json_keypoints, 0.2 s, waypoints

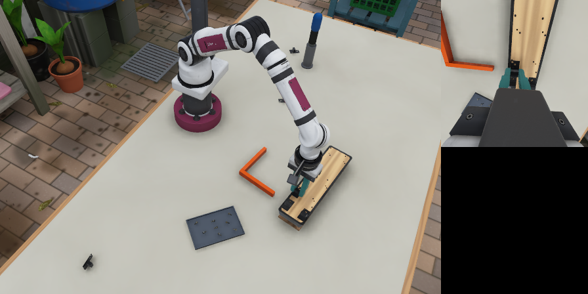R 445 -171 834, 0 1 -100, 99 -17 0, 17. Camera 539 -804 1764, -31 55 -78, 87 49 1
{"arm": {"points": [444.9, -172.6, 954.4, 426.7, -168.1, 834.4, 463.0, -174.4, 834.3]}}

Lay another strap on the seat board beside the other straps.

{"arm": {"points": [444.9, -172.7, 953.3, 428.9, -168.7, 833.4, 460.5, -174.2, 833.3]}}
